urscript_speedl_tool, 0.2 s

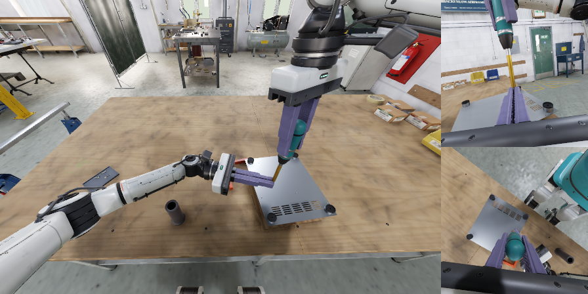R 159 236 239, 8 99 -12, -87 1 -50, 33. L 150 396 242, 97 0 -25, -25 0 -97, 3. Base. Head 0 45. Camera 543, 0 71 71, 100 0 0

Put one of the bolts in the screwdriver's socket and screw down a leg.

speedl(in_tool([0.001, -0.002, 0.000, 0.12, 0.01, -0.72]), a=5) # right
rq_move(254) # right
speedl(in_tool([0.000, 0.000, 0.000, 0.00, 0.00, 0.00]), a=5) # left
rq_move(244) # left
set_base([0.000, 0.000, 0.00])
set_head([0.00, 0.00])
